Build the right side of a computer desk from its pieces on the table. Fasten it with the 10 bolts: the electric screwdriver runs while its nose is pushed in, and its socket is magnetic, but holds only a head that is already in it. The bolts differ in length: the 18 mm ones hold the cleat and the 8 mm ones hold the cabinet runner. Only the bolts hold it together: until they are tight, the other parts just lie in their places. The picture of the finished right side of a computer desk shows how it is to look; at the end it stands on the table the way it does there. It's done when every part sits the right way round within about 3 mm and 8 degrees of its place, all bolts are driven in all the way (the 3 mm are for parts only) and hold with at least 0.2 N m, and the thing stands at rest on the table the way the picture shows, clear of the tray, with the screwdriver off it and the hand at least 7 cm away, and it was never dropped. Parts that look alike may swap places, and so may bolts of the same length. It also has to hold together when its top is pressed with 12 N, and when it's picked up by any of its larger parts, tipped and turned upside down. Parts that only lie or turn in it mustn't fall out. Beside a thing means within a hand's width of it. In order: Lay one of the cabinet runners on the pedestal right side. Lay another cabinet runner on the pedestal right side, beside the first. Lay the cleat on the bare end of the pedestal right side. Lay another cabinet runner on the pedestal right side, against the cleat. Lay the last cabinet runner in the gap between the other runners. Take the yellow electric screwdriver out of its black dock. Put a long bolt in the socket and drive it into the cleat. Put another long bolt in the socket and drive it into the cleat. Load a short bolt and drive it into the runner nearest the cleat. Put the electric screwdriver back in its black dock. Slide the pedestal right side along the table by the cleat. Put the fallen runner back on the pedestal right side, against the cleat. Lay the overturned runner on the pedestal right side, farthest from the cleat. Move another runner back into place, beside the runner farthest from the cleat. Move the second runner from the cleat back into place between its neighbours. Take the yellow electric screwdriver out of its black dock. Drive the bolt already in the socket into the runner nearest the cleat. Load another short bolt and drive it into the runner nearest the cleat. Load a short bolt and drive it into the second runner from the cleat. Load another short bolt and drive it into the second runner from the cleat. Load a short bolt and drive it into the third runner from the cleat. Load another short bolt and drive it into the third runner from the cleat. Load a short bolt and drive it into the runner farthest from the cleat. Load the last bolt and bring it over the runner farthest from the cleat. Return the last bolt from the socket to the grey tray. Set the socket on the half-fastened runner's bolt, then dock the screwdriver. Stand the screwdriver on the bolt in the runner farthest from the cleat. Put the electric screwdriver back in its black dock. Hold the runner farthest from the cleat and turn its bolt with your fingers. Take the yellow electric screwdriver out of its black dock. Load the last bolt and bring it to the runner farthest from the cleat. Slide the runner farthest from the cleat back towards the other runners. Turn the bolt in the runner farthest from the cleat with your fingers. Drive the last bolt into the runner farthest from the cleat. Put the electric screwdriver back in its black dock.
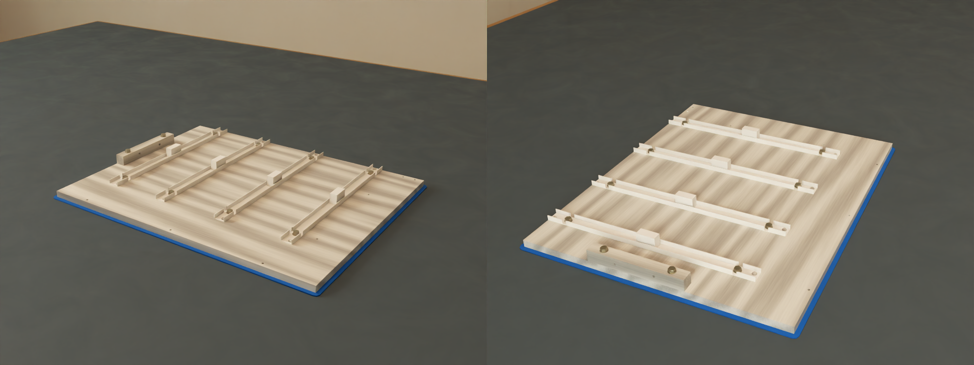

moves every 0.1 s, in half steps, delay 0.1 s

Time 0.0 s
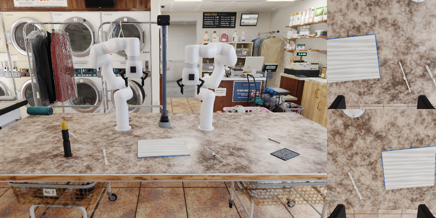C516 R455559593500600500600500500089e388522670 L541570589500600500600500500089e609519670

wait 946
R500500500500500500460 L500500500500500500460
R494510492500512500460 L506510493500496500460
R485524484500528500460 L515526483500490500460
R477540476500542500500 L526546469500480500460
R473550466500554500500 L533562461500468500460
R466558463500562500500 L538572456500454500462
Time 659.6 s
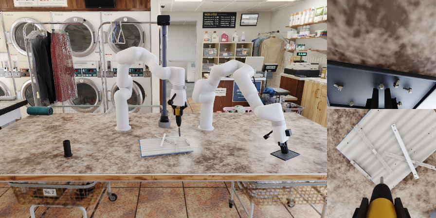C516 R523603593500600500418500558035e439518654 L683651554523594475574499567008e601535615

hold
hold
hold
hold
hold
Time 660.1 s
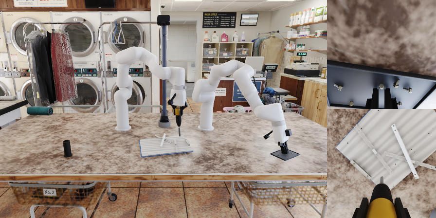C516 R523603593500600500418500558035e439518654 L683651554523594475574499567008e601535615

hold
hold
hold
hold
hold
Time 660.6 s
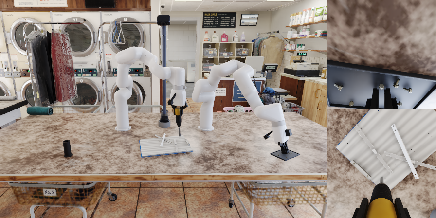C516 R523603593500600500418500558035e439518654 L683651554523594475574499567008e601535615

hold
hold
hold
hold
hold
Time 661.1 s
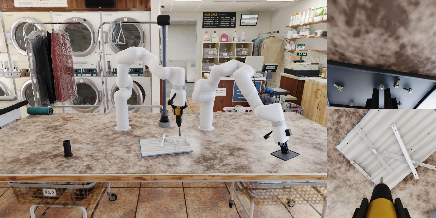C516 R523603593500600500418500558035e439518654 L683651554523594475574499567008e601535615

hold
hold
hold
hold
hold
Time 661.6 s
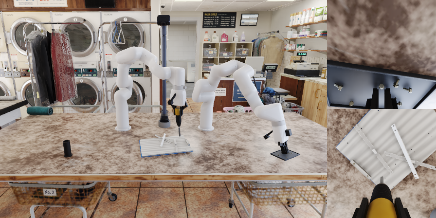C516 R523603593500600500418500558035e439518654 L683651554523594475574499567008e601535615

hold
hold
hold
hold
hold
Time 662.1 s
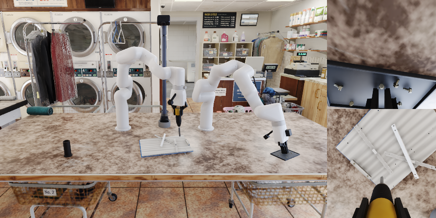C516 R523603593500600500418500558035e439518654 L683651554523594475574499567008e601535615

hold
hold
hold
hold
hold
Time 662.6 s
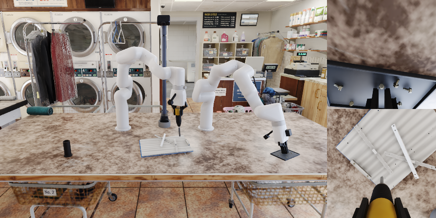C516 R523603593500600500418500558035e439518654 L683651554523594475574499567008e601535615

hold
hold
hold
hold
hold
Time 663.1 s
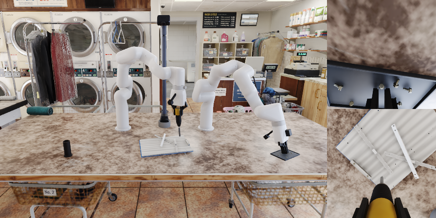C516 R523603593500600500418500558035e439518654 L683651554523594475574499567008e601535615

hold
hold
hold
hold
hold
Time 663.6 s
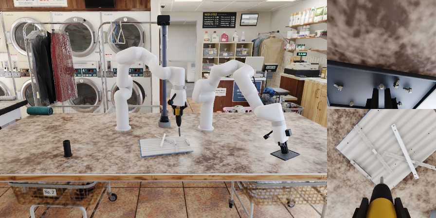C516 R523603593500600500418500558035e439518654 L683651554523594475574499567008e601535615

hold
hold
hold
hold
hold
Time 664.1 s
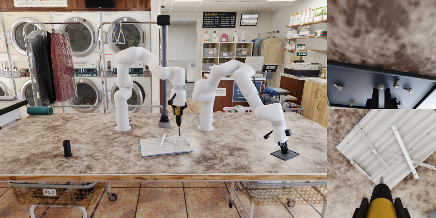C516 R523603593500600500418500558035e439518654 L683651554523594475574499567008e601535615

hold
hold
hold
hold
hold
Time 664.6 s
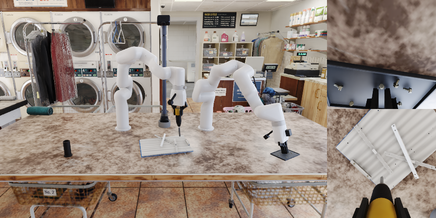C516 R523603593500600500418500558035e439518654 L683651554523594475574499567008e601535615

hold
hold
hold
hold
hold
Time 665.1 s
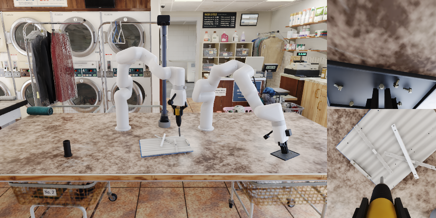C516 R523603593500600500418500558035e439518654 L683651554523594475574499567008e601535615

hold
hold
hold
hold
hold
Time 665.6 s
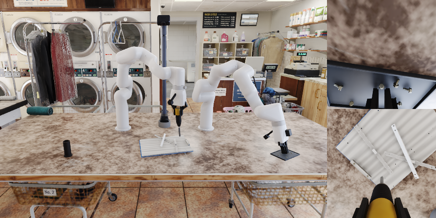C516 R523603593500600500418500558035e439518654 L683651554523594475574499567008e601535615

hold
hold
hold
hold
hold
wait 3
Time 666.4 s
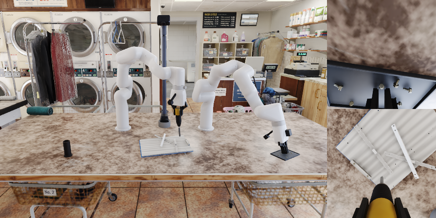C516 R523603593500600500418500558035e439518654 L683651554523594475574499567008e601535615

hold
hold
hold
hold
hold
hold
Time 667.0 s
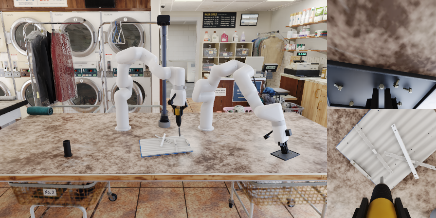C516 R523603593500600500418500558035e439518654 L683651554523594475574499567008e601535615

hold
hold
hold
hold
hold
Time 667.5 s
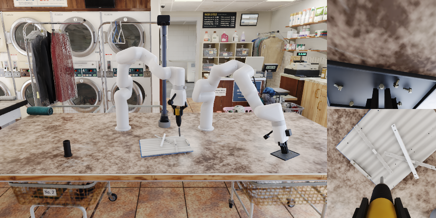C516 R523603593500600500418500558035e439518654 L683651554523594475574499567008e601535615

hold
hold
hold
hold
hold
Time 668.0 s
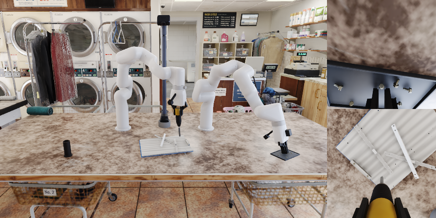C516 R523603593500600500418500558035e439518654 L683651554523594475574499567008e601535615

R500494500 L500496500
R500476500 L498478500
R498454500 L494460500500504500513
R487432495 L480458505505516497500
R467426492500504502500 L458470512510528494518
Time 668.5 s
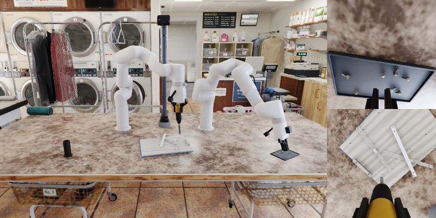C516 R523597593500600500418500557035e437518654 L682645554523594474576499565008e599533617

R440436483500506502500 L435480511515542491500
R417456479500508502500 L423484518517554490500
R405472476501510502500 L415490520519560490500
R408476479501510502500 L415488520519562490500
R407476477500510502500 L411490517517562490500
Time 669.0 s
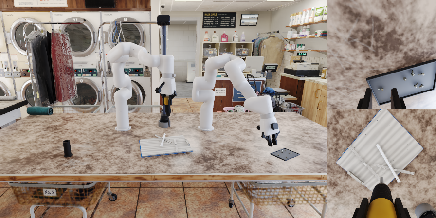C516 R504584588499600500422499563035e424515657 L662640558521595478596485523026e591524628

R401478475499510504500e439500512 L410490521517562490500
R401478475499510504500 L408492520519564490500
R403480477499510504500 L410490521518564492500
R403480476498510501500 L410492521516564494500
R401482475500510502500 L410492521516564494500
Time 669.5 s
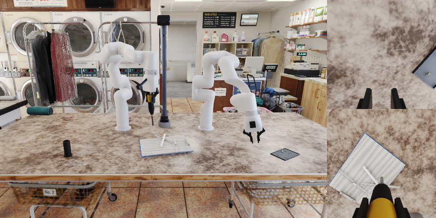C516 R477578582496600498429498570035e409515661 L638638564518597482589477461026e588518643

R403486476499510504500 L410494521516564494500
R405488476499510504500e463510515 L411494519516564494500
R405490476498510501500 L411494519516564496500
R409492477500510502500 L410494521516564496500
R422494480500508502500 L412496521513564497500
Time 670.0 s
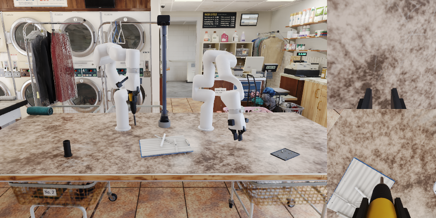C516 R450576575494600497436498577035e398518666 L613636569514598487548481415026e591515658

R435496481500506502500 L413496519513562497500
R454496486500504502500 L430498517511552497500
R461498490500504502500e489504503 L434500514511546499500
R457496489498504501500 L447502513508538500500
R444498486498506501500 L444498511508540500500
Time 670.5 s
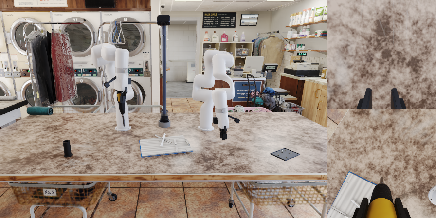C516 R435575571493600497440498580035e395519669 L593636574512599491499491400026e592515664

R424498481498508501500 L432500516511550499500
R409500477500510502500e490504506 L418500516511558499500
R403500476500510502500 L413502519510564501500
R403504476497510503500 L409502518510566501500
R405504474497510503500 L413504519510564501500
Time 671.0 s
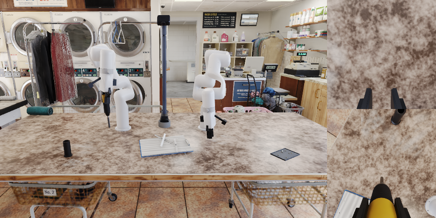C516 R412576565491600497446498584035e393520671 L572636578509599494448499414026e593515664

R405508474498510501500e501498494 L413504519510566501500
R405508476498510501500 L413504519510566502500
R399508476497510503500 L410506521510566502500
R405512476497510503500e506496483 L421508519508558502500
R403514476497510503500 L430506517505550503500
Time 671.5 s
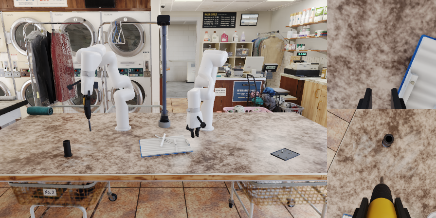C516 R386578558488599495455499589035e394519669 L548637584506600499408505460026e588515659

R405518476498510501500 L450504512505536503500
R411518477496508501500e521494466 L466502506503524503500
R419518479497508503500e519496466 L484502504502512500500
R433516481497508503500 L496500501
R456508485
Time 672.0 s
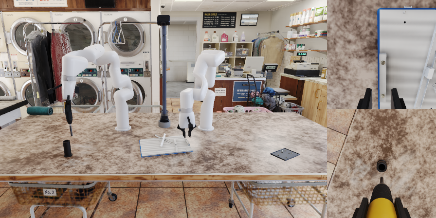C516 R362584553486599495462500593035e399518660 L538638586505600501401505485026e583515656

R469504490498502501500
R487502495
R499500498
hold
hold
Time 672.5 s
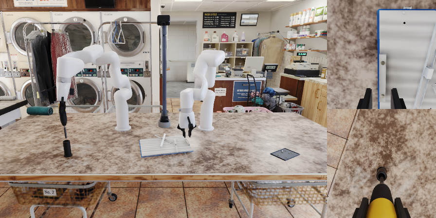C516 R356585551486599494464501593035e399518656 L538638586504600501401505484026e583515656

R500498500
hold
hold
hold
hold
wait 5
